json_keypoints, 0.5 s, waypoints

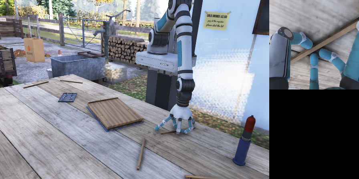R 368 386 762, 0 0 -100, 50 87 0, 22, tips 0 -19 132, 113 -36 129, 11 16 132, -11 16 132, -109 -35 133. Base. Camera 1182 763 1293, -72 -61 -34, -66 75 5
{"arm": {"points": [368.0, 385.7, 882.4, 357.2, 367.6, 762.4, 378.1, 404.1, 762.4], "thumb": [0.0, -18.8, 132.5], "index": [112.7, -36.4, 129.1], "middle": [10.7, 15.6, 132.1], "ring": [-11.3, 15.6, 132.3], "little": [-109.1, -35.0, 132.7]}, "base": [0.0, 0.0, 0.000]}

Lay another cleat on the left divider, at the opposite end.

{"arm": {"points": [367.2, 385.8, 877.0, 356.7, 368.0, 757.0, 377.3, 404.2, 757.1], "thumb": [0.0, -18.9, 132.4], "index": [112.4, -36.5, 129.5], "middle": [11.6, 15.5, 132.9], "ring": [-11.3, 15.7, 132.2], "little": [-114.2, -37.7, 127.7]}}
